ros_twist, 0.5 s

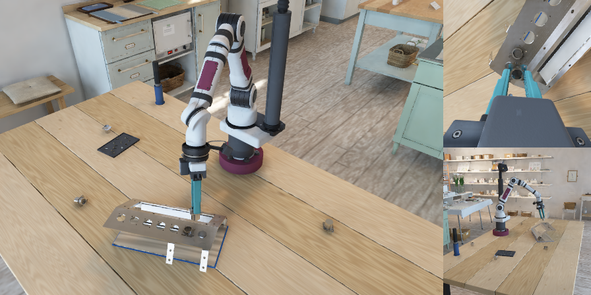R 405 182 182, 21 15 -97, -54 -81 -25, 24. Camera 838 678 850, -59 -55 -59, -68 73 0

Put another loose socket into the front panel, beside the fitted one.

twist: {linear: {x: 0.078, y: -0.069, z: -0.035}, angular: {x: 0.15, y: 0.09, z: -0.81}}
gripper: {position: 0.014}
